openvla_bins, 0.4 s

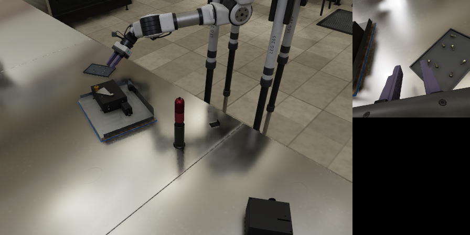R -343 -276 1571, -60 80 -2, -62 -45 64, 32. Base. Camera 856, 0 -77 -64

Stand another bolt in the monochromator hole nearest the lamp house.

107 124 161 113 92 141 74 128 128 128
